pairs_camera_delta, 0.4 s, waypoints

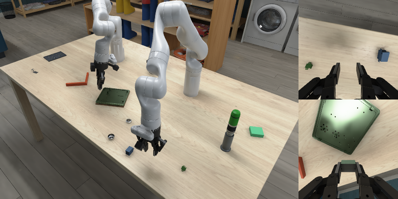R -274 -90 1271, -18 81 56, 33 59 -74, 30. L 6 204 950, 0 79 61, -86 -31 41, 37. Camera 831, 0 -80 -61

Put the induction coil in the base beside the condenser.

R: position x=-1 y=+20 z=+32 rotation rx=-0.3 ry=+24.9 rz=+7.0 grip=-30 | L: position x=+0 y=+0 z=+0 rotation rx=-0.2 ry=+0.2 rz=-0.1
